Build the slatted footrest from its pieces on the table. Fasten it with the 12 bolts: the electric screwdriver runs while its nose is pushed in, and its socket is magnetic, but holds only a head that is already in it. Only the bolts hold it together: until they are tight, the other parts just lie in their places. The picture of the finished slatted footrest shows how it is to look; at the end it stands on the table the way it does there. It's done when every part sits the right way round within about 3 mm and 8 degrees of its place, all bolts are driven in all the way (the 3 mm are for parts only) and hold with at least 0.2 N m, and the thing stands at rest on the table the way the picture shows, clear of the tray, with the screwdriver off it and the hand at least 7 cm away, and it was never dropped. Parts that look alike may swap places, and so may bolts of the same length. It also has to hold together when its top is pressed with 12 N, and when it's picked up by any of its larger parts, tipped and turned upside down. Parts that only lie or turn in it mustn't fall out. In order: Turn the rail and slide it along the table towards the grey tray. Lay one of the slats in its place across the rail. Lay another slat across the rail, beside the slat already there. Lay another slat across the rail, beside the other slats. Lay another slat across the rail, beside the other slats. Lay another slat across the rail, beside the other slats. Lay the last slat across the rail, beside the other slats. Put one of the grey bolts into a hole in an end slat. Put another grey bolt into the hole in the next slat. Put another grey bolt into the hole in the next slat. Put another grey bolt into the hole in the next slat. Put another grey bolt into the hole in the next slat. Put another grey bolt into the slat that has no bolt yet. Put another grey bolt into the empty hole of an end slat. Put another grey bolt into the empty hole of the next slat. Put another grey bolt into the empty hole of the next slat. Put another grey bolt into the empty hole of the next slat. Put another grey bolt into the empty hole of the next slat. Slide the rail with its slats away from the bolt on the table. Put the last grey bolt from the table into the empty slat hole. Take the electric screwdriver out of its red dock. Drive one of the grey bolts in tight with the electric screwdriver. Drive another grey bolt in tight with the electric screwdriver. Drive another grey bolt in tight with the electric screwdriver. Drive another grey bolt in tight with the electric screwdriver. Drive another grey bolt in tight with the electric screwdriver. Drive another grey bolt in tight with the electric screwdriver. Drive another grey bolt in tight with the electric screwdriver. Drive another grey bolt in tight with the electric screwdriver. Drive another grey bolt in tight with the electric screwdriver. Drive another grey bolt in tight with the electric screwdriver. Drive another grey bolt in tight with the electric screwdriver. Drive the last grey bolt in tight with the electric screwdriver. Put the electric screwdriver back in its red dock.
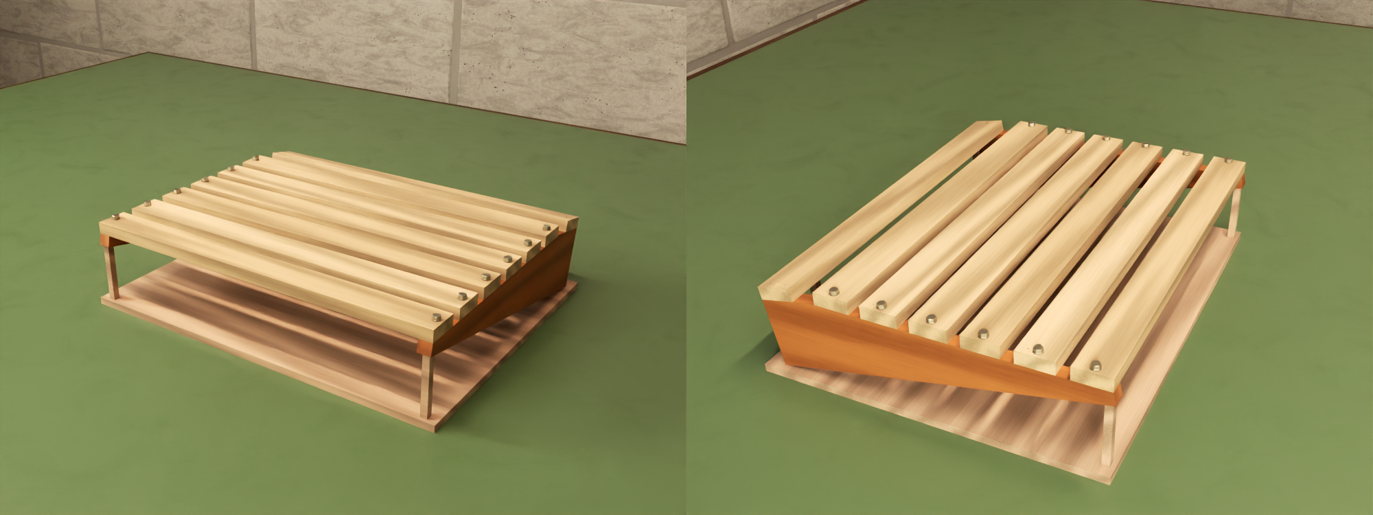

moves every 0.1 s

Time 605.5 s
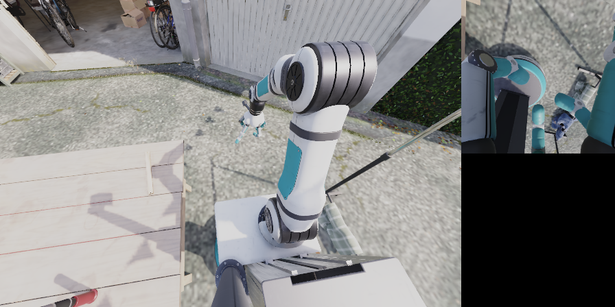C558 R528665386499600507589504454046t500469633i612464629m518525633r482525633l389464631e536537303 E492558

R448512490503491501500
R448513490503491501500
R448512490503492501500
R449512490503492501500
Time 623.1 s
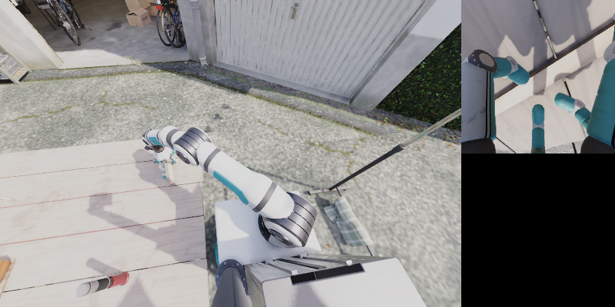C558 R400719368501600500595499532046t500469633i612464629m518525633r482525633l389464631e471602316 E492558

R501503498
hold
R501499499
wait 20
R501501499
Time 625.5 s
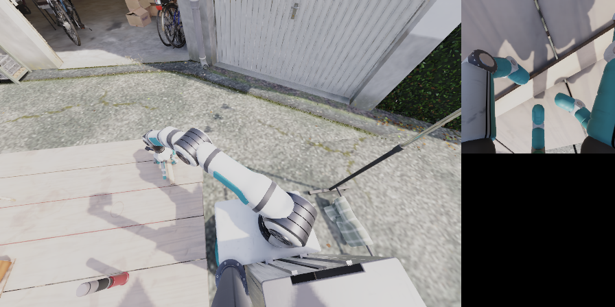C558 R400720367501600500595499532046t500469633i612464629m518525633r482525633l389464631e471603316 E492558

R501507499
R501511499
R501508500
R501505499
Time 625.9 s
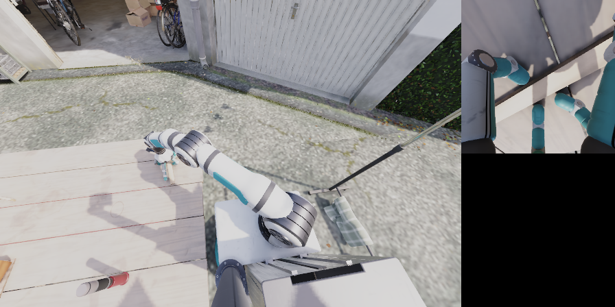C558 R400724367501600500595499532046t500469633i612464629m518525633r482525633l389464631e470607316 E492558

R501503499
R501501498
R501500499
hold
Rr499500500
Rt500501500m498498500r501497500l499499498
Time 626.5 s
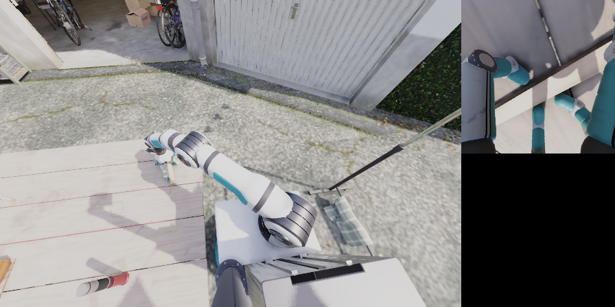C558 R400725367501600500595499532046t500469632i612464629m518525632r482525633l389464631e470607316 E492558

Rt500505500m496495500r504494500
Rt500508500m494492500r506492500
Rt500509500m494491500r507491500
Rt500510500m493490500r507491500
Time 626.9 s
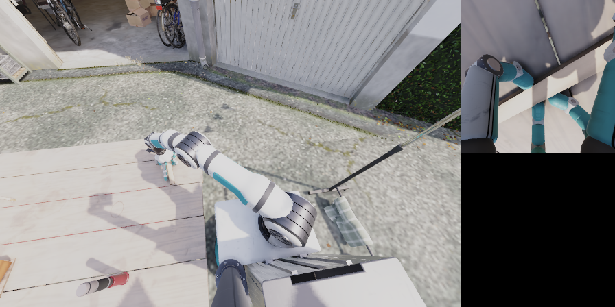C558 R400725367501600500595499532029t500477632i612464629m513518632r487518633l391464633e470608316 E492558

Rm497496500r501498500
Rt500501498i499500501m500499498r500498498l497499497
Rt500504495i496501504m498496495r502496495l499500499
R502500499t500506494i494502505m497493494r504493494l502501502
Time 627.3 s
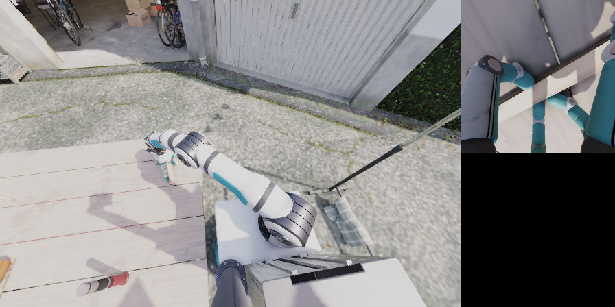C558 R400725367501600500595499532026t500478632i611464631m512517632r489517632l392464633e470608316 E492558

R502497499i494502505m497494495r503494495l505502504
R501491499t500507496i494502505m497493496r503493496l506502505
R501485499i494502505l506502505
R501477500i494502505l505502504
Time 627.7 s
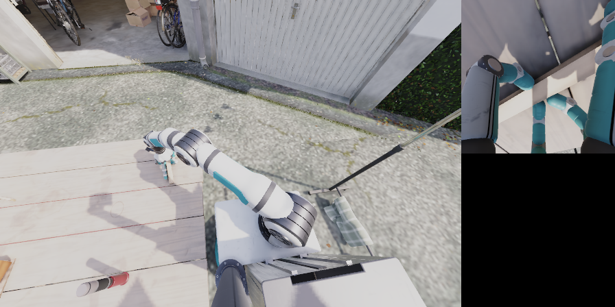C558 R400721367501600500595500532025t500478632i604466637m511517632r489517632l398466638e470605316 E492558

R502469500i494502504
R502462500i494502504
R501458500r502493496
R501461499t500508495i495501503
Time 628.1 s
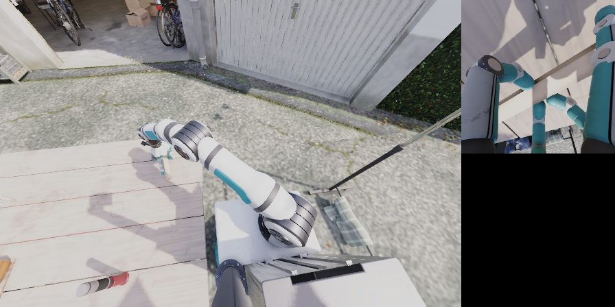C558 R400705368500600500595500532025t500478632i598468641m511516632r490516632l400468640e472594315 E492558

R501468499i496501502r501493496
R500478498m499493496
R500488499i498501501
R501496499i497501501
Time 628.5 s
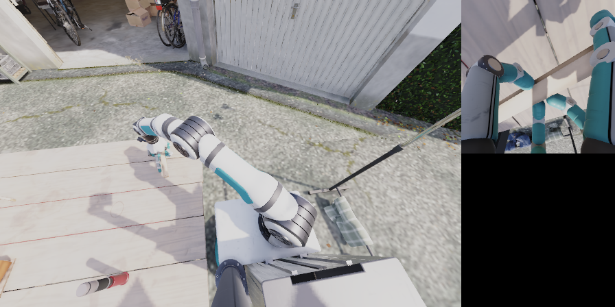C558 R400698368500600500595500532025t500478632i594469643m511516632r489516632l400468640e473588314 E492558

hold
Ri497501501
Ri498501501
Ri498501501
hold
Rr500493496
Rm500493496
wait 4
Rr500492497
hold
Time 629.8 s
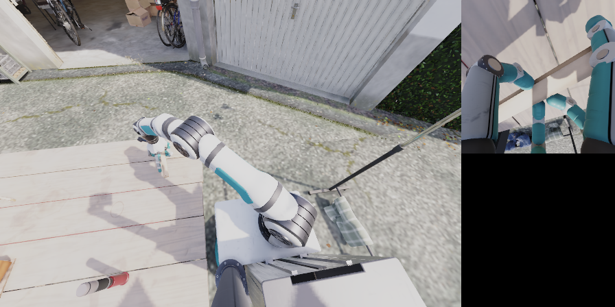C558 R400698367501600500595499532024t500478632i589471645m511516632r489516632l400468640e474588314 E492558

hold
Rr500492496
hold
Rm501493497
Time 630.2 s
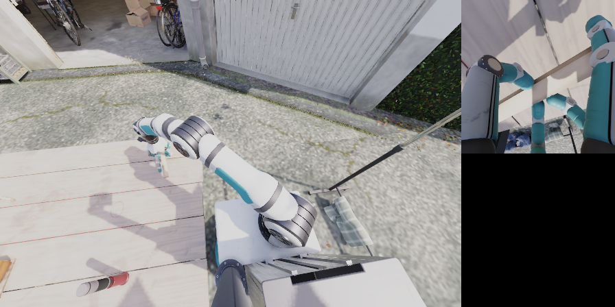C558 R400698367501600500595499532024t500478632i589471645m511516632r489515632l400468640e474588314 E492558

hold
Rr500493496
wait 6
Rm501493497
hold
Rr499493497
R501496499
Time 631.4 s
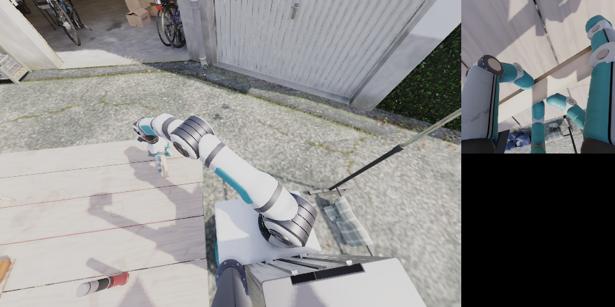C558 R400698367501600500595499532024t500478632i589471645m511516632r489515632l400468640e474588314 E492558

R501490499m502493497
R502482499
R502472499
R501462499
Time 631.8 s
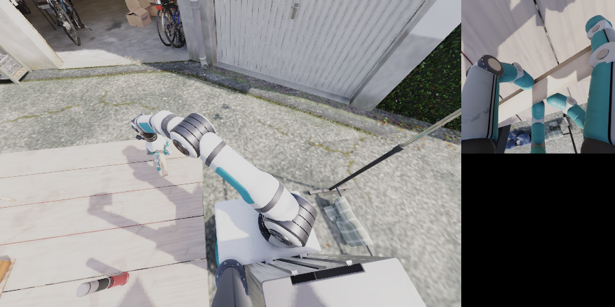C558 R400691367501600500595500532024t500478632i589471645m512516632r489515632l400468640e475584313 E492558

R501453499
R501449499t500509494
R500446499
R499448499
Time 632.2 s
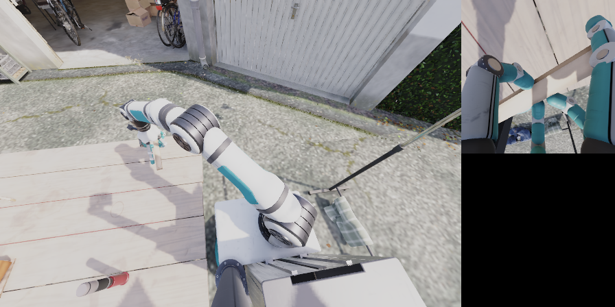C558 R400671367500600500595500532025t500478632i589471645m512516632r489515632l400468640e478574310 E492558

R500453499
R502462499
R503472499
R502482499m502493498r498493497
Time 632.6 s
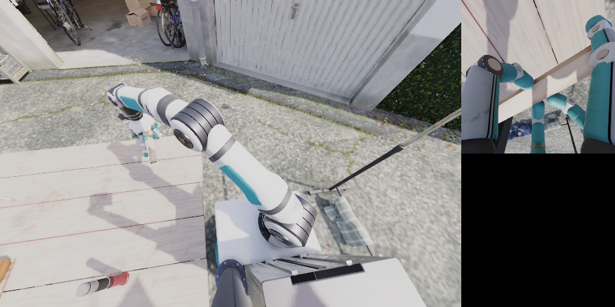C558 R400656367500600500595500532025t500478632i589471645m512516632r489515632l400468640e481569308 E492558

hold
R501497499
hold
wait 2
B499500500
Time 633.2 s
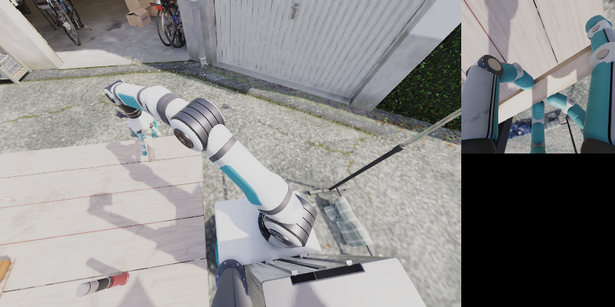C558 R400653367501600500595499532025t500478632i589471645m512516632r489515632l400468640e481569308 E492558

B494500500
B486500500
B477500500
B469500500
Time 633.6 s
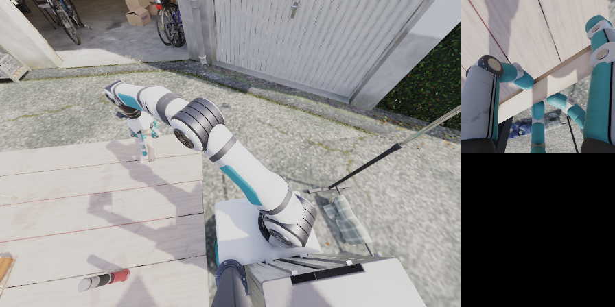C558 R400653367501600500595499532025t500478632i589471645m512516632r489515632l400468640e481569307 E492558

B461501500
Rm502493497 B454501500
B448501500
B443500500
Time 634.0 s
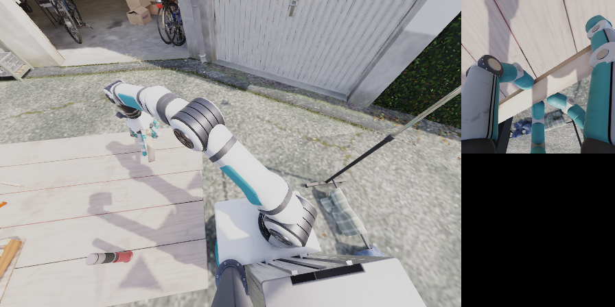C558 R400653367501600500595499532025t500478632i589471645m512516632r489515632l400468640e481569307 E492558

B439500499
B435501499
B431501500
B428501500
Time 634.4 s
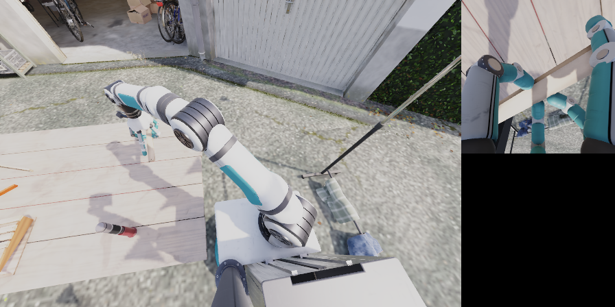C558 R400653367501600500595499532025t500478632i589471645m512516632r489515632l400468640e481569308 E492558

B427500500
B427501500
R502499500 B428501500
B430501500
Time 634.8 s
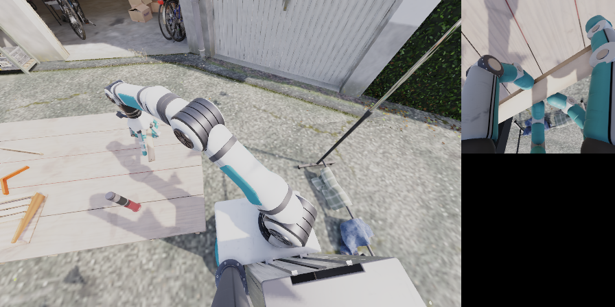C558 R400653367501600500595499532025t500478632i589471645m512516632r489515632l400468640e481569308 E492558

B432500500
B435501500
B439501499
B444501500
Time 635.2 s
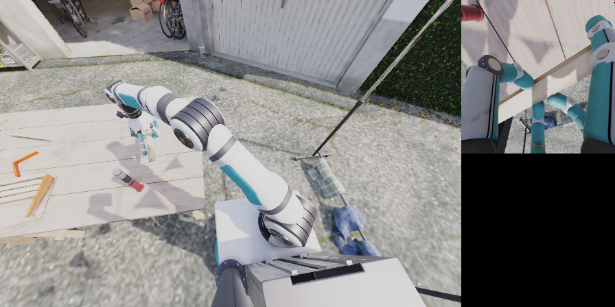C558 R400653368501600500595499532025t500478632i589471645m512516632r489515632l400468640e481569306 E492558

B450500500
B457500500
Rr498493498 B464500500
B471500500
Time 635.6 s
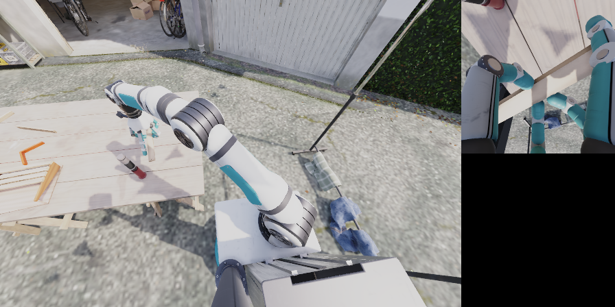C558 R400653368501600500595499532025t500478632i589471645m512516632r489515632l400468640e481569309 E492558

B479500500
Rr498493497 B488500500
B495501500
B499502500
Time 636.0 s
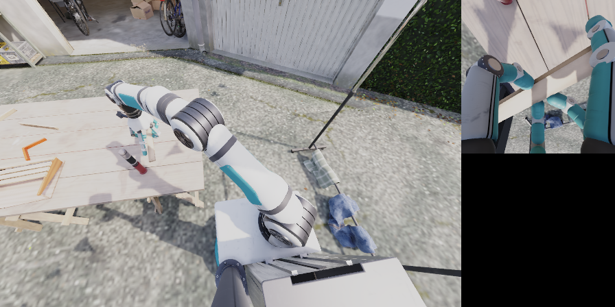C558 R400653368501600500595499532025t500478632i589471645m512516632r488515633l400468640e481569309 E492558

B501506500
B501510500
B500514499
B500518500
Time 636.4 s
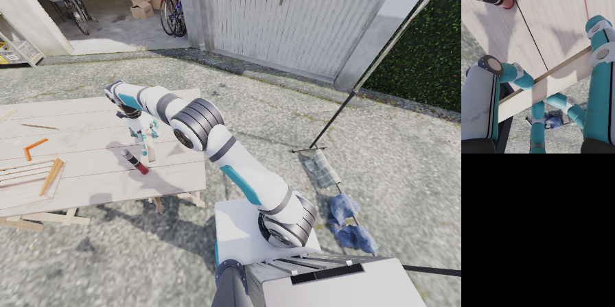C558 R400653367501600500595499532025t500478632i589471645m512516632r488515633l400468640e481569308 E492558

B500522500
B500526500
B500530500
B500533500
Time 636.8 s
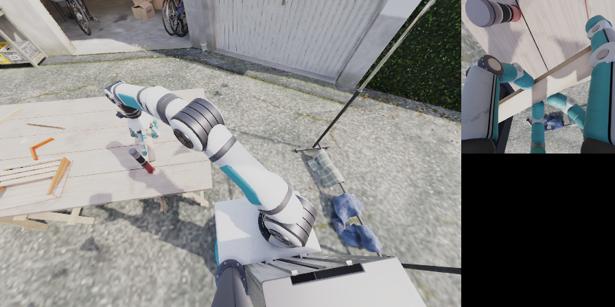C558 R400653367501600500595499532025t500478632i589471645m512516632r488515633l400468640e479569308 E492558

B500536500
B501540500
B501543500
B501546499
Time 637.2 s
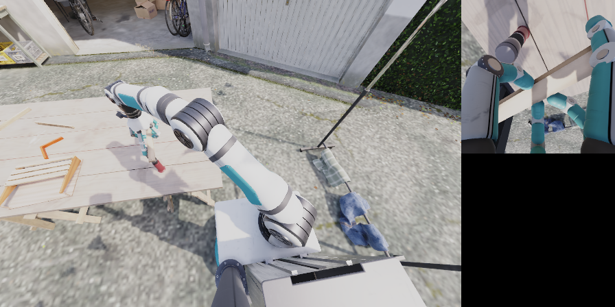C558 R400653367500600500595500532025t500478632i589471645m512516632r488515633l400468640e478569308 E492558

B500549499
B500552500
B500554500
Rt500509493 B501556500
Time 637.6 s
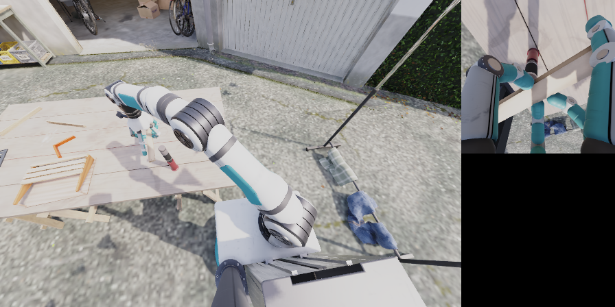C558 R400653367501600500595499532025t500478632i589471645m512516632r488515633l400468640e478569308 E492558

B501558500
B501559500
B500561500
Rt500509494 B500563500
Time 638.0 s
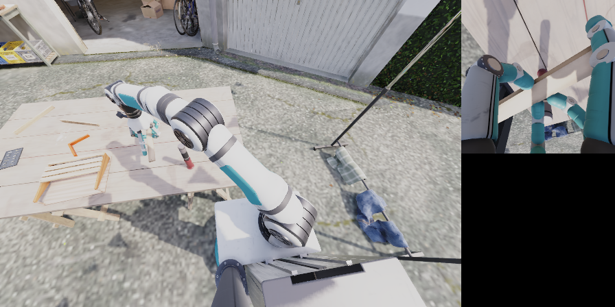C558 R400653367501600500595499532025t500478632i589471645m512516632r488515633l400468640e478569308 E492558

B501564500
B501564500
B501564499
B501565499
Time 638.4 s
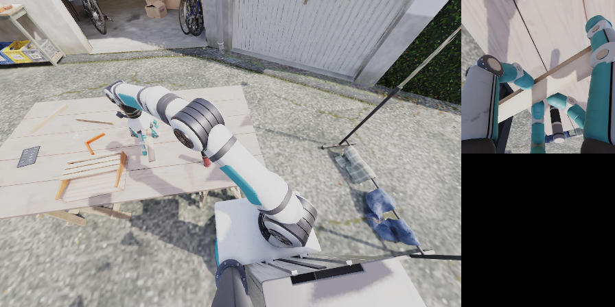C558 R400653367501600500595499532025t500478632i589471645m512516632r488515633l400468640e481569308 E492558

B501565500
B500565500
B500564500
B500564500
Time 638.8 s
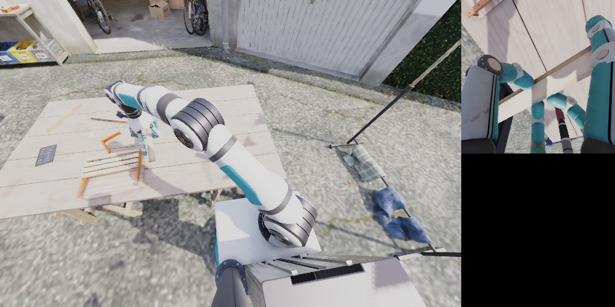C558 R400653367501600500595499532025t500478632i589471645m512516632r488515633l400468640e481569308 E492558

B501562500
B501561500
B501560500
B500558499
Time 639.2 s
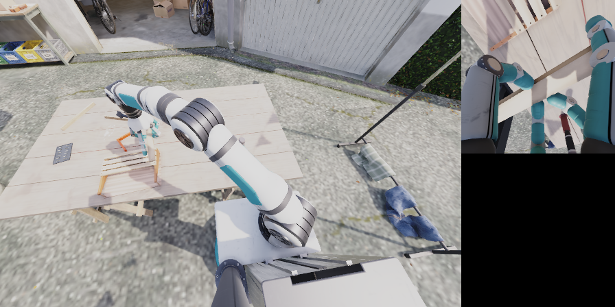C558 R400653367501600500595499532025t500478632i589471645m512516632r488515633l400468640e481569308 E492558

B500556500
B501554500
B501551500
B501548500
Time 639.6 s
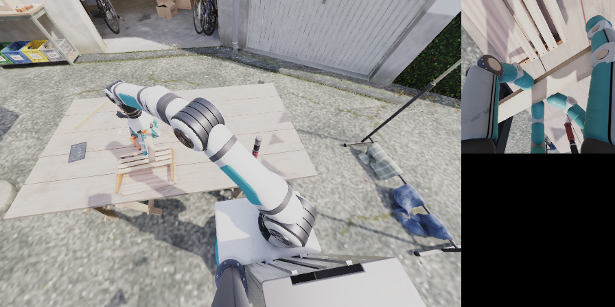C558 R400653367501600500595499532025t500478632i589471645m512516632r488515633l400468640e481569308 E492558

B500546500
B500543500
B500540500
B501536500
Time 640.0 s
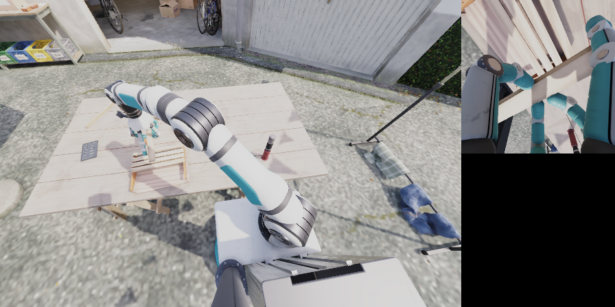C558 R400653367501600500595499532025t500478632i589471645m512516632r488515633l400468640e481569308 E492558

B501533499
B500529500
B500526500
B500522500
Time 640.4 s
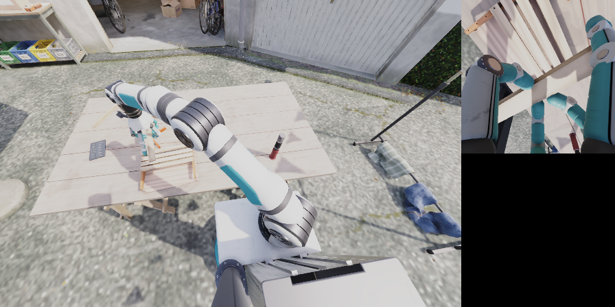C558 R400653367501600500595499532025t500478632i589471645m512516632r488515633l400468640e481569308 E492558

B500518500
B500514500
B500510500
B500506500
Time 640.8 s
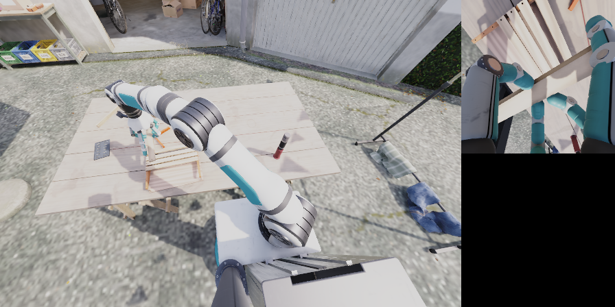C558 R401653367501600500595499532025t500478632i589471645m512516632r488515633l400468640e482569308 E492558

hold
B500502500
B500506500
B500510500
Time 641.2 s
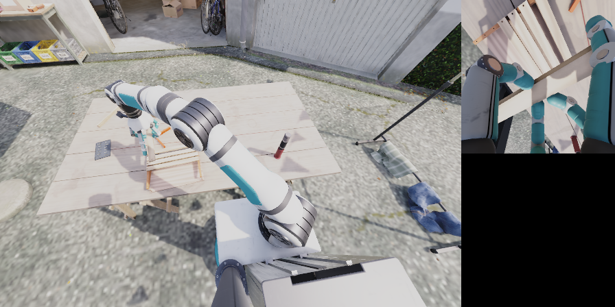C558 R400653367500600500595500532025t500478632i589471645m512516632r488515633l400468640e480569308 E492558

B500514500
B501518500
B501522500
B500526500
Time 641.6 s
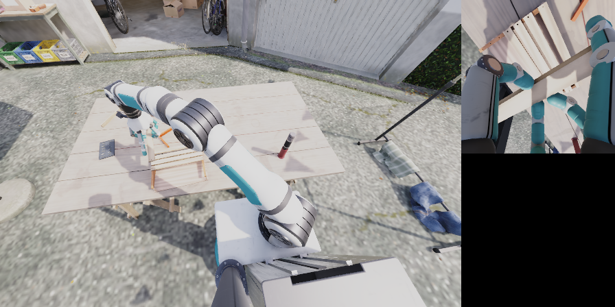C558 R400653367501600500595499532025t500478632i589471645m512516632r488515633l400468640e479569308 E492558

B500529500
B500533500
B500536500
B500539500
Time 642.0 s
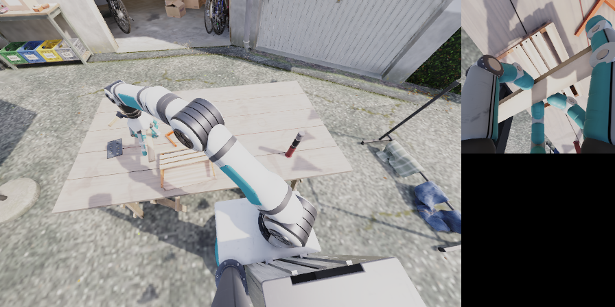C558 R400653367501600500595499532025t500478632i589471645m512516632r488515633l400468640e481569308 E492558

B501542500
B501546500
B500548500
B500551500
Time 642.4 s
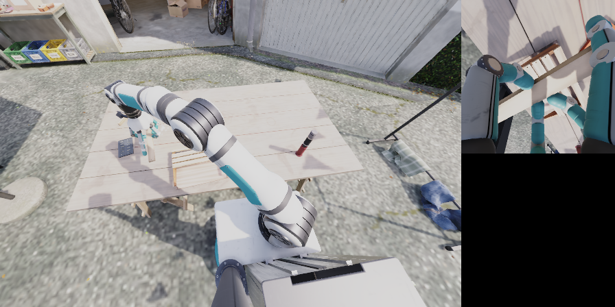C558 R400653367501600500595499532025t500478632i589471645m512516632r488515633l400468640e481569308 E492558

B501553501
B501555501
B500557500
B500559500
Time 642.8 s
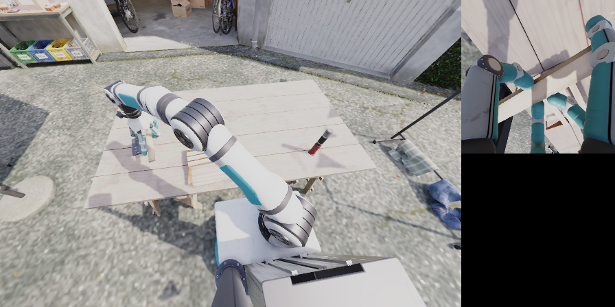C558 R400653367501600500595499532025t500478632i589471645m512516632r488515633l400468640e481569308 E492558

B501561500
Rr498493496 B501562500
B501563500
B500564501
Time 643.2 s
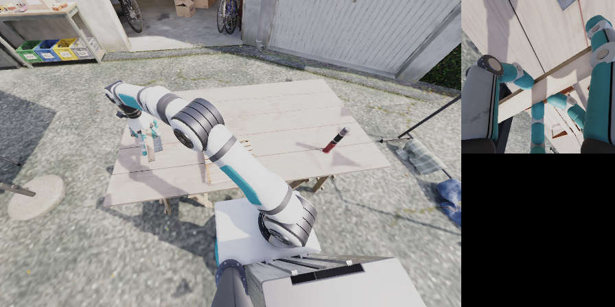C558 R400653367501600500595499532025t500478632i589471645m512515632r488515632l400468640e481569308 E492558

Rr498493497 B500565501
B500565500
B501565500
B501565500
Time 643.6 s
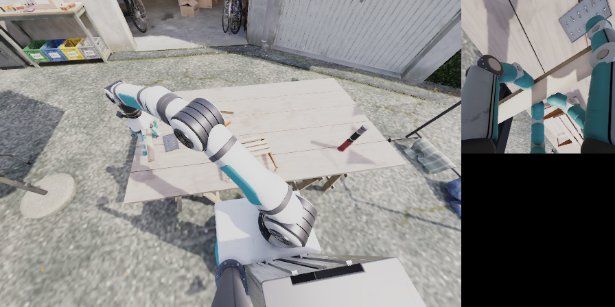C558 R400653367501600500595499532025t500478632i589471645m512515632r488515632l400468640e481569308 E492558

B501565500
B501564500
B500563500
B500562501
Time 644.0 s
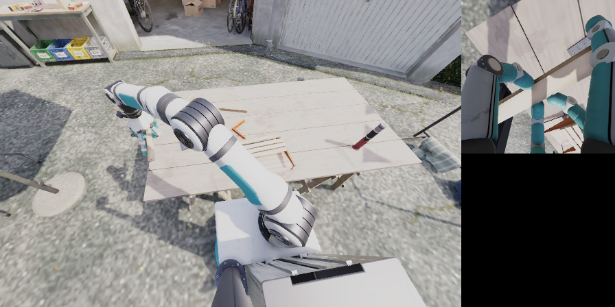C558 R400653367501600500595499532025t500478632i589471645m512515632r488515632l400468640e481569308 E492558

B500561501
B501560500
B501558500
Rr498493498 B501556500
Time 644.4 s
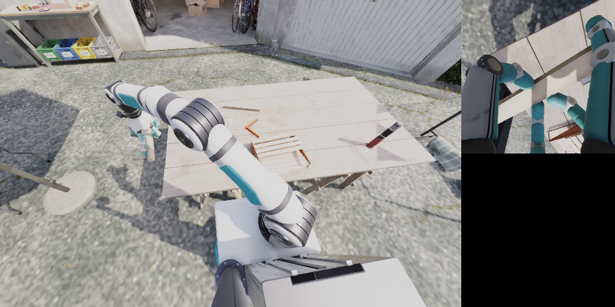C558 R400653367501600500595499532025t500478632i589471645m512515632r488515632l400468640e481569308 E492558

B500553500
B500551500
B501548500
B501546500
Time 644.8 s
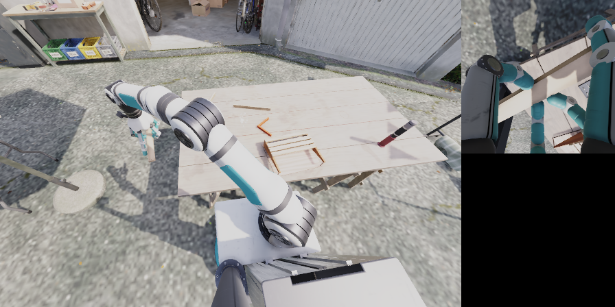C558 R400653367501600500595499532025t500478632i589471645m512515632r488515632l400468640e481569308 E492558

B500543500
B500540500
B500536501
B500533501
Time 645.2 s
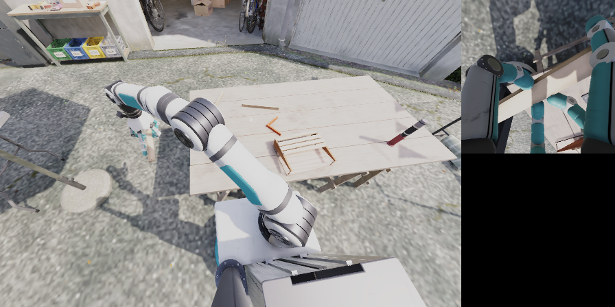C558 R400653367501600500595499532025t500478632i589471645m512515632r488515632l400468640e480569308 E492558

Rr499493497 B500530500
B501526500
B501522500
B500519500
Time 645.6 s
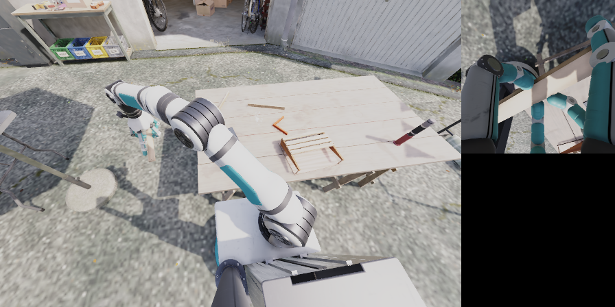C558 R400653367501600500595499532025t500478632i589471645m512515632r488515632l400468640e482569308 E492558

B500515500
B500511500
B500507500
hold
